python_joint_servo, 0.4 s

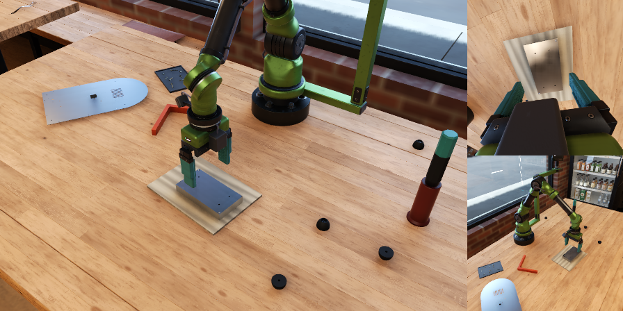R joints -3 26 6 105 -19 58 -88, 409 55 87, 0 0 -100, 99 -13 0, 94. Camera 968 527 720, -63 -45 -63, -58 81 0
arm.servo_j([-0.052, 0.447, 0.100, 1.827, -0.330, 1.019, -1.533])
arm.gripper.move(0.094)

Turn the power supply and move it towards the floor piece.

arm.servo_j([-0.043, 0.486, 0.099, 1.837, -0.320, 0.961, -1.528])
